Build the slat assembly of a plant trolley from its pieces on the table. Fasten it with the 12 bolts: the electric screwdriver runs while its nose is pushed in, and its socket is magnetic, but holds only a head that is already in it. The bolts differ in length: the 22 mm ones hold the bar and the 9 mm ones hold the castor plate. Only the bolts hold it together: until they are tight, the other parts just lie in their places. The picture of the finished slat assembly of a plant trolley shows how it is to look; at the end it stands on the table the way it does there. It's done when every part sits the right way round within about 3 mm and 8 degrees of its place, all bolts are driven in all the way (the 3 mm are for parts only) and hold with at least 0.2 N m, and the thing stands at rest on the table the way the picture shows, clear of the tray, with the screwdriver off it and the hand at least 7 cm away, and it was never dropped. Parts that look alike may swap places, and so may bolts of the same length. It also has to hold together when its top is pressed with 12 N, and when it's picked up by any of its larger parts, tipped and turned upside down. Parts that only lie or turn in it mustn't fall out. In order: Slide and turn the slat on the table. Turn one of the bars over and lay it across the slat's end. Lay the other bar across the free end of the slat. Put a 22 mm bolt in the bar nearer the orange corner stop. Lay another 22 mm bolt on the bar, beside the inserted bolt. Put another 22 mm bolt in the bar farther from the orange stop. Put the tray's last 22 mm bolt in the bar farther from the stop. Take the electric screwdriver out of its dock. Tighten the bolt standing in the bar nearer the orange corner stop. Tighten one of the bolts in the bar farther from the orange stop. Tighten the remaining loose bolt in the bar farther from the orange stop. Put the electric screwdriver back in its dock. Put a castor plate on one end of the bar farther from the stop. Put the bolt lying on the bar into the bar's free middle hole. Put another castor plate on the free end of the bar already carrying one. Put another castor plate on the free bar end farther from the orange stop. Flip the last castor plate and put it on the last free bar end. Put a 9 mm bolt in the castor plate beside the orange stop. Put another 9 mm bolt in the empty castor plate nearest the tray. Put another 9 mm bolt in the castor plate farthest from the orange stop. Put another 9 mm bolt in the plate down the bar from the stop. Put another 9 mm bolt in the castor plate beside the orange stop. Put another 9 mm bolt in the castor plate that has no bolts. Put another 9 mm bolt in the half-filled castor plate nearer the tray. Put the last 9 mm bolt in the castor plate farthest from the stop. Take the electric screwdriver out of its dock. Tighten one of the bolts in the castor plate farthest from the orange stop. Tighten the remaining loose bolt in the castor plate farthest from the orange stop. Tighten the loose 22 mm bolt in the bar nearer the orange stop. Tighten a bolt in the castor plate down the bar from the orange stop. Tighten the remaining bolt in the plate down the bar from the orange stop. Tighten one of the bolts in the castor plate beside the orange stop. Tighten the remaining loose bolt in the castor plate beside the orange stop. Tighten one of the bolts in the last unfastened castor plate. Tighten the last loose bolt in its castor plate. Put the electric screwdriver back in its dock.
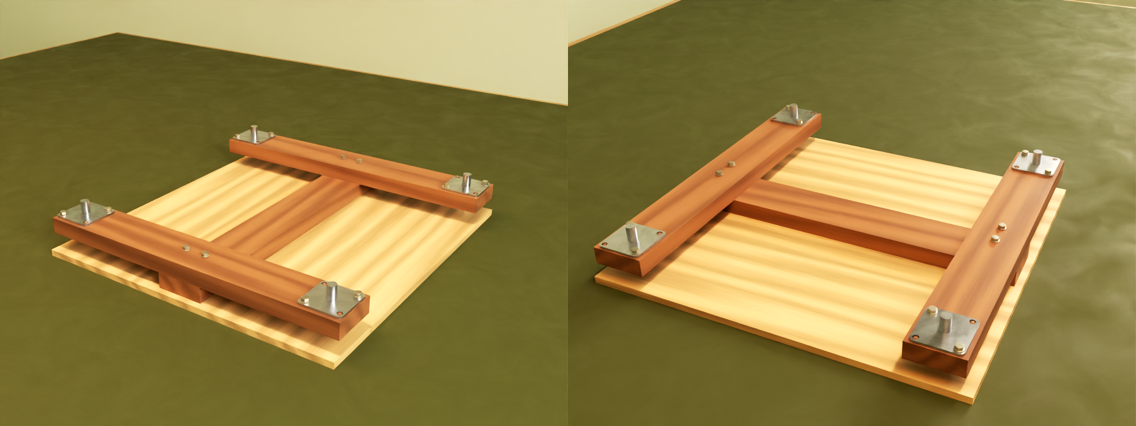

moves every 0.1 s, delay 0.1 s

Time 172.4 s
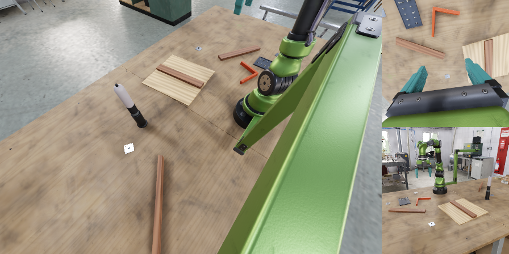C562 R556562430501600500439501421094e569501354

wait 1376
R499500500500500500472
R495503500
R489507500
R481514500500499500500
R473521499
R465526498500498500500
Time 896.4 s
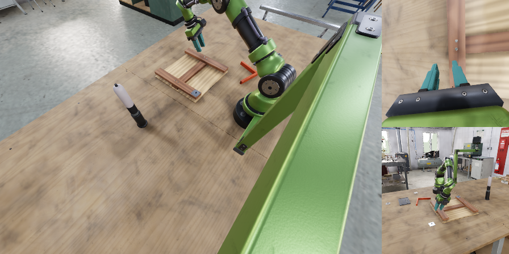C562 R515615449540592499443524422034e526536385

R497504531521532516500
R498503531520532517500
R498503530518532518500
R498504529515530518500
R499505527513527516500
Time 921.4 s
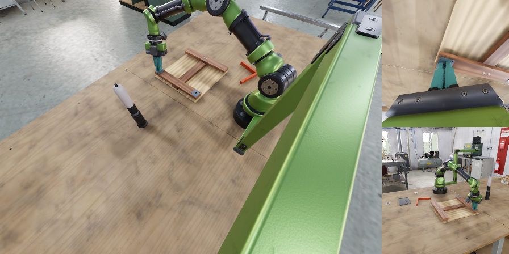C562 R455620404496596472599500484007e523541385

hold
hold
hold
hold
hold
R500497501
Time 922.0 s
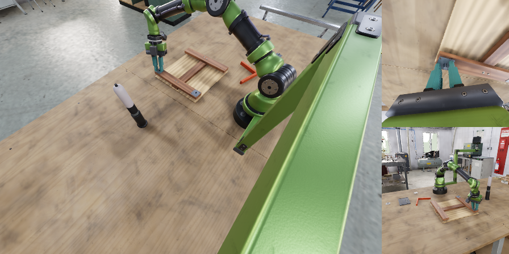C562 R455620404496596471599500484020e523542386

R501493502501501499514
R505490507501504499500
R509488513501509498500
R516490523501516496500
R522493532502523495500
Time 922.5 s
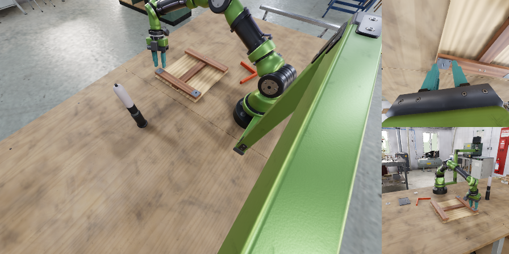C562 R458615408495596473597497474034e525539385

R527497538503528495500
R531499541502530495500
R534501541502531494500
R534501539502532494500
R536502537502532494500
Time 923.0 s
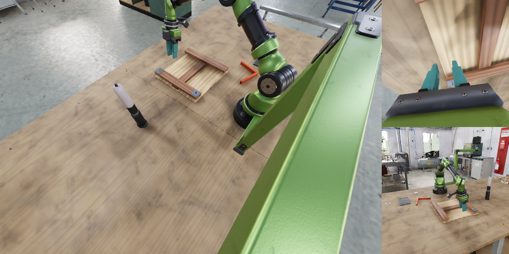C562 R475614430492598480568491427034e532536389

R539502537502532495500
R540501535502532495500
R540501533502532495500
R542502531502532495500
R545501530502532495500
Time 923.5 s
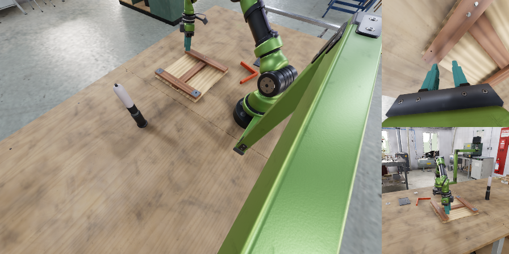C562 R496615449492599489512490401034e540534393

R546501527502532496500
R547501526502532496500
R548501524502532496500
R549501522502532496500
R551500520502532497500
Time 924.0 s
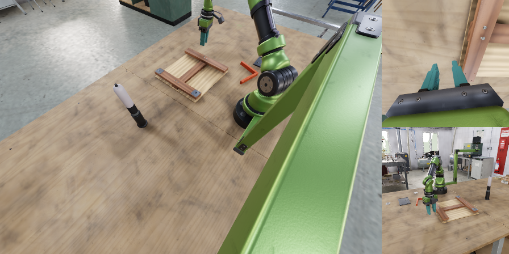C562 R522616463495600497452495412034e547532395

R551499518502532497500
R551500515503532497500e508499502
R552502512503532497500
R552502510502532497500
R553501509502532497500
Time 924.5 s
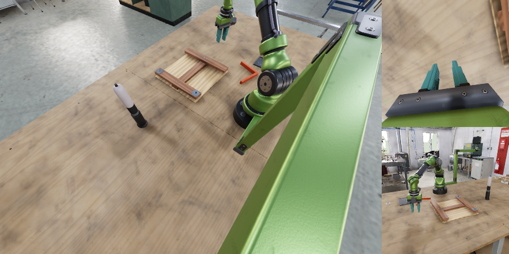C562 R551616472501600503410502456034e553532397

R552501506503532497500
R553501503503532497500
R552501500503531497500
R553501498503531497500
R553500496503532497500
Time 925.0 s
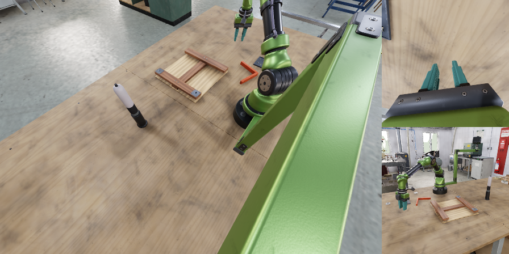C562 R579616474508599506401507516034e560532399

R554500494504532497500
R554500492504532497500
R554500490504532497500
R552500487504531497500
R551501485504531497500
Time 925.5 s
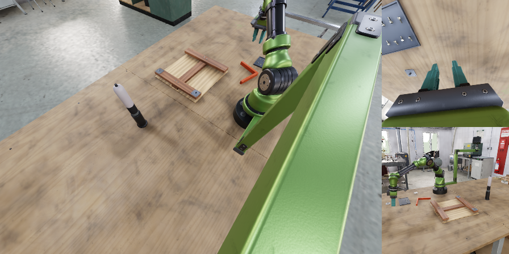C562 R609616469517598505429509570034e566534401

R551501483505531496500
R550501482505531496500
R547501482505530497500
R543503482505527497500
R535506484504521497500
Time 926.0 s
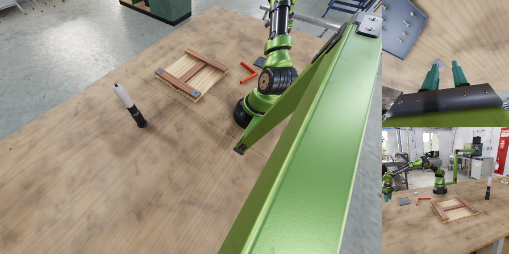C562 R636617460525597502480503598034e573536403

R525508488502516497500
R513509493501509498500
R505508497501504499500
R501506499
R500502500
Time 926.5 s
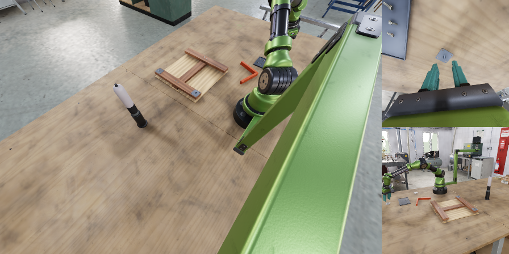C562 R645621455528596500501500600034e577540405

hold
hold
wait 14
R500502500500500500488
R500505500
R500509499
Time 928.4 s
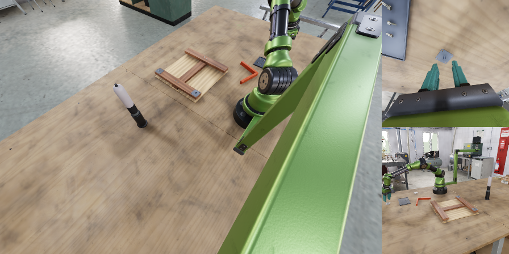C562 R645622455528596500501500600034e577540405

R501513499
R501514500500500501500
R500512500
R499507500
hold
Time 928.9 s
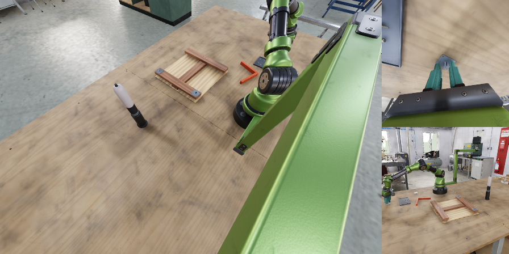C562 R646628455527596499501500600022e578543406

hold
R500500500500500500478
hold
hold
hold
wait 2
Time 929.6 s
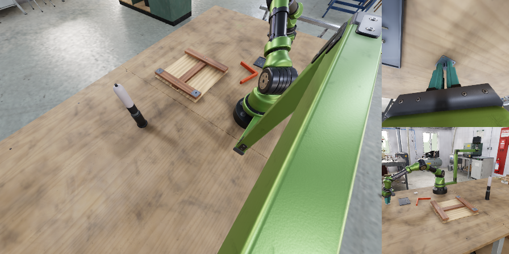C562 R646629455527596500501500600007e578543406

hold
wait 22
R500498500
R500494500
R498489501500499500500
R494485504500497500500
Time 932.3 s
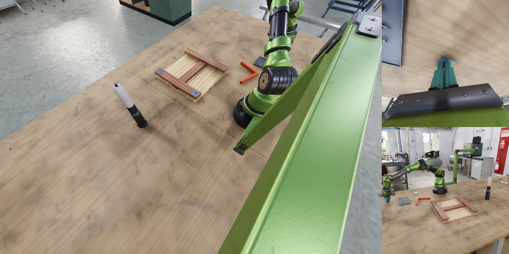C562 R645627455527596500501500600007e577543406

R487485507500495500500
R480486510500493500500
R475491513500491500500
R470496516500490500500
R467498517500489500500
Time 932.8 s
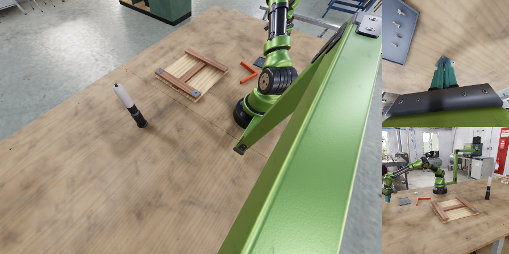C562 R636620460527596503488500599007e573538404

R466499516500489501500
R466498515500489501500
R465497515500489500500
R466498513500488500500e482499497
R467498512500488500500
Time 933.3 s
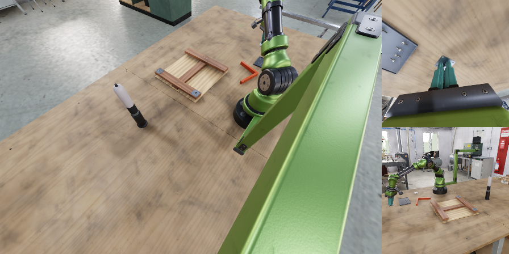C562 R616619469526596509467500595007e564536402

R466498510500489500500
R465498508500489500500
R465498507500489500500
R464498508500489501500
R464498507500489501500
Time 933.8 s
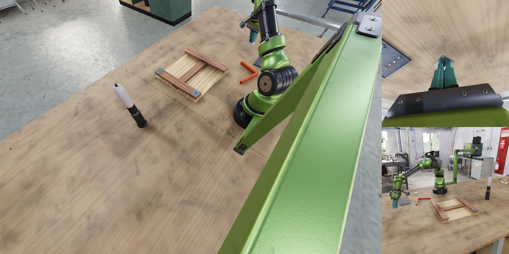C562 R597618474523596514448500585007e556535400

R465499506500489500500
R464498505500488500500
R463497504500488500500
R463497502500489500500
R463497500500489500500
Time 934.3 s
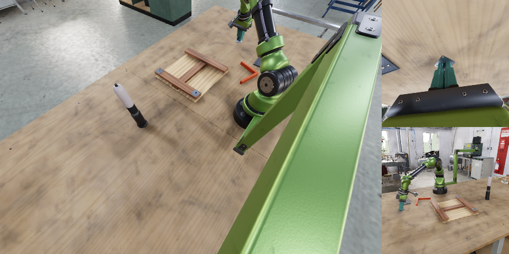C562 R578617477519596519430500572007e549533397

R463497499500489500500
R463498500500489500500
R463498499500489500500
R464498497500489500500
R464498496500489500500
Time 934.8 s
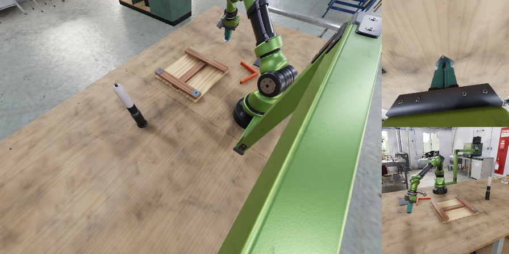C562 R557616476515596522417500556007e543531392

R464497495500488500500
R464497494500488500500
R464498493500489501500
R464498493500489501500
R464498491500489500500
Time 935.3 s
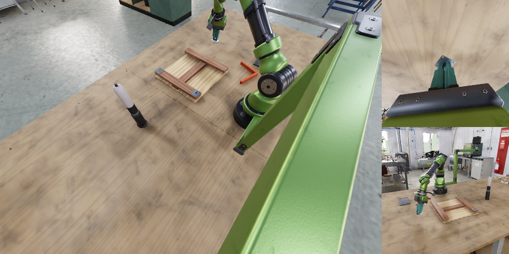C562 R537614473509596525407500536007e538529387

R464497490500489500500
R465497489500489500500
R466497488500489500500
R467498487500489500500
R467498486500488500500
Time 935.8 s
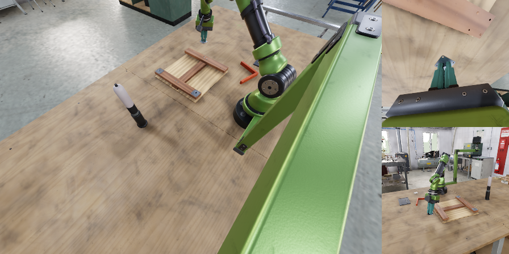C562 R518613467504596527401500516007e533528382

R467499485500488500500
R468500485500490500500
R470501485500490500500
R476503488501491500500
R483506492501494500500
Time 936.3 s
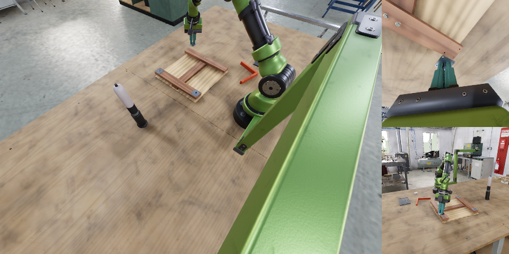C562 R501613459499596527400500495007e529527378

R489508495500497500500
R495508497
R499505499500499500500
hold
hold
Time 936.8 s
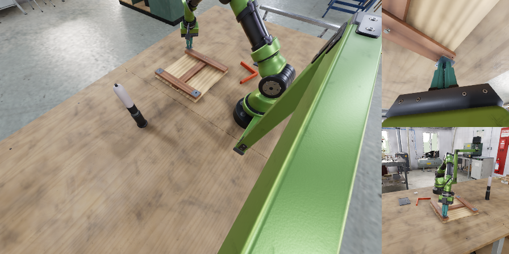C562 R497616457498596528401501490007e527528377

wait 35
R500500499
R499501498500501500500
R499503497
R500506498
R500507499
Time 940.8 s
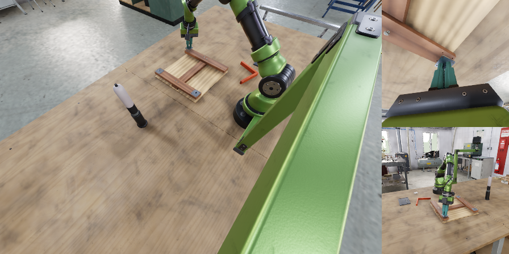C562 R497617456498596528400501491007e527528376

R500506499
R500504500
R499503500
R499502500
R500502499
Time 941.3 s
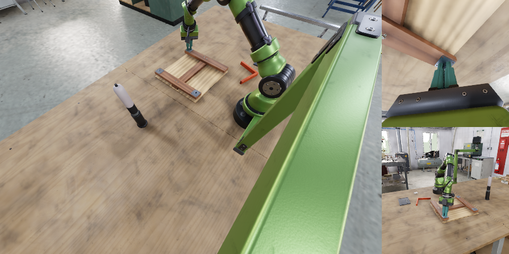C562 R497619456498596528400501491007e526529377

hold
hold
hold
hold
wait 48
R500502500499501500514
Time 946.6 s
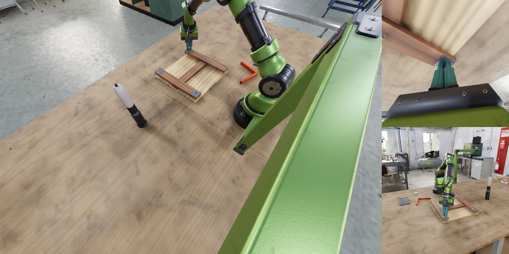C562 R497620456498596528400500491007e526529377

hold
R500502500500500500500
R500501500
R499500500
R500496500
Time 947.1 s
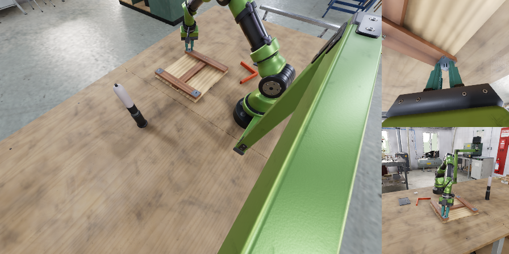C562 R497620456498596528400500491020e526529377

R502492500500501500536
R509489501499505501500
R518488503499509501500
R530490505498515501500
R539494505497520502500
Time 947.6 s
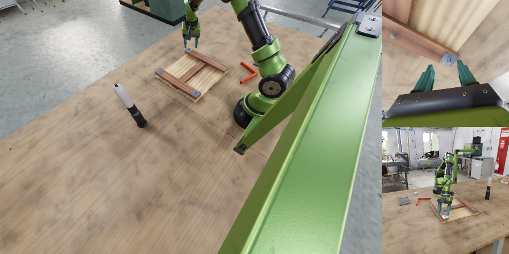C562 R501616456499596527400499499057e528526376

R546496505497524502500
R551499504497526502500
R553501502497527502500
R554501499497528501500
R553501496497528501500
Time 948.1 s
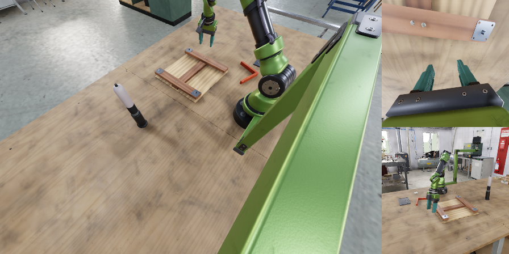C562 R526614458506598520410497543057e534523378

R553501493497529501500
R552501491497530501500
R552501489497530501500
R551500486497530501500e506500504
R550500484498531500500
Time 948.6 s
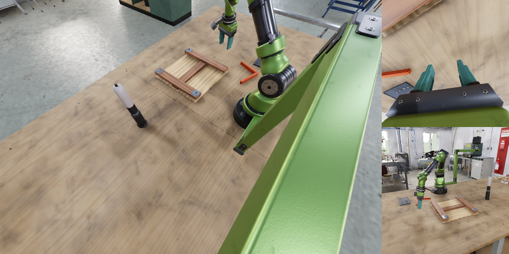C562 R555615454512599510446498584057e539522381

R549501480498531500500
R548501477497532500500
R545501475497532500500
R542502473497533500500
R541502470497534499500
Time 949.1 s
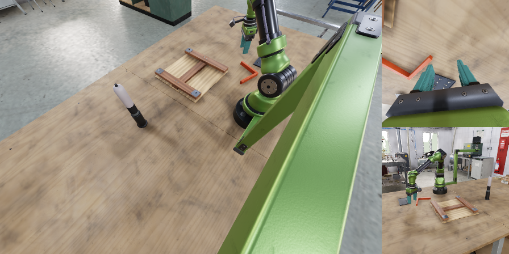C562 R582615443513599497504502600057e543522383

R541502468497534498500
R539501465497535498500
R538500462497535499500
R535500459496536498500
R532501458496536498500
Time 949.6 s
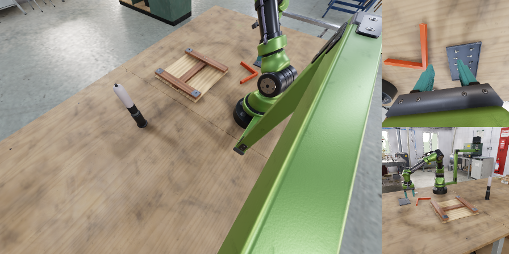C562 R604616424509598485565506576057e548523387

R528501457496536498500
R524501456495537497500
R520501456494537497500
R517501456494536497500
R513502457494534497500
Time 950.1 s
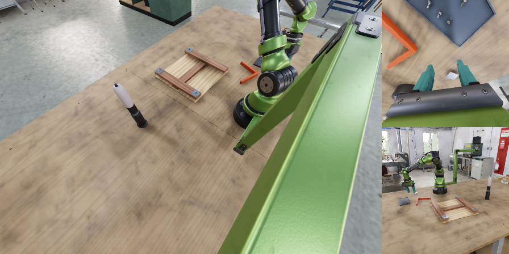C562 R618616400498596474599506515057e554527393

R510504461494531497500
R507505469495525498500
R505506478496518498500
R503506487498510499500
R501505495499505500500
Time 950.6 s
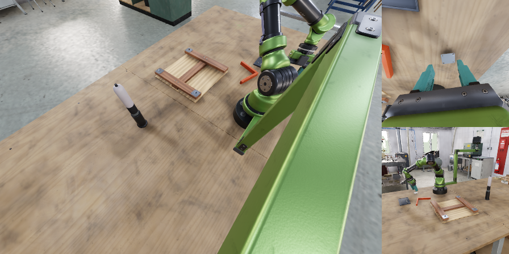C562 R623619382487594469593500462057e560532399

R500503499
R500501500
hold
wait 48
R500500500500500500494
R501502500
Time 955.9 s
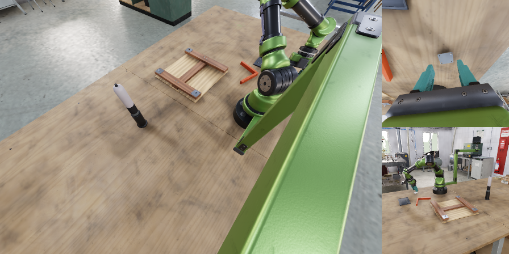C562 R623620380486594468591500458057e561534400

R501505500
R501508499500500500504
R501511499
R501513499
R501513499
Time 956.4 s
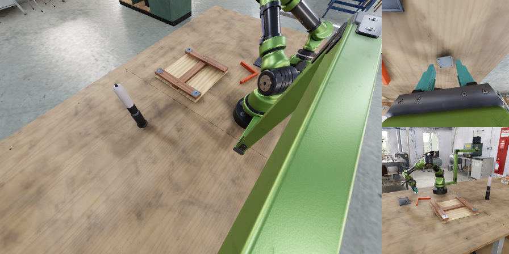C562 R624624380485594468591500458051e563536402

R500511499
R500508499
hold
hold
R500500500500500499460
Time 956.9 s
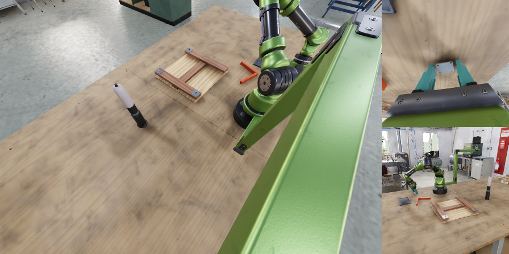C562 R624628379485594468591500458051e564539404

R500500500500500499460
R500500500500500500460
hold
R500500501500500500460
hold
